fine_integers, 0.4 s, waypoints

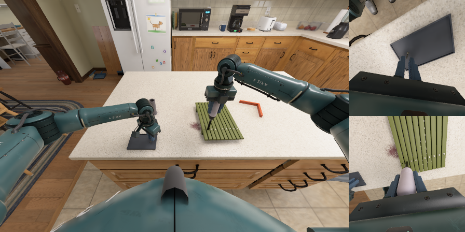R 515 -186 181, 2 0 -100, 4 -100 0, 33. L 464 122 32, 0 0 -100, 62 78 0, 11. Base. Head 0 45. Camera 110 0 546, 71 0 -71, 0 -100 0
51466,-18578,18092,31389,603,277,3325,46427,12150,3151,10387,29616,-4,1100,0,0,0,13,7839

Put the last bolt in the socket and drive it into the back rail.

51491,-18579,17515,31470,658,139,33,46496,12320,1505,10391,29635,-18,2100,-4,-27,-2,-12,7839
